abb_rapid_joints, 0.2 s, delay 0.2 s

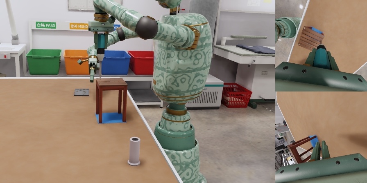R joints 84 49 -98 97 -77 45 23, 506 -120 139, 10 69 -71, -6 -71 -70, 7. L joints 109 39 -78 96 -130 137 113, 486 196 383, 0 -2 -100, 97 26 0, 34. Torso joints 319. Base. Camera 620 1620 588, -21 -94 -28, -98 21 5
T_ROB_R: MoveAbsJ [83.7,48.7,-98.2,96.5,-77.4,44.6,23.0], vmax, fine, tool0;
T_ROB_R: g_MoveTo 7.4;
T_ROB_L: MoveAbsJ [109.1,39.4,-77.7,95.8,-130.3,137.2,112.6], vmax, fine, tool0;
T_ROB_L: g_MoveTo 34.0;
Set_torso [319.4];
Set_base [0.0,0.0,0.0];

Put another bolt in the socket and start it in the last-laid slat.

T_ROB_R: MoveAbsJ [90.1,49.5,-107.6,94.3,-86.8,47.5,73.1], vmax, fine, tool0;
T_ROB_R: g_MoveTo 8.7;
T_ROB_L: MoveAbsJ [109.9,41.8,-78.6,96.0,-130.1,137.4,110.2], vmax, fine, tool0;
T_ROB_L: g_MoveTo 0.0;
Set_base [0.0,-0.1,0.0];
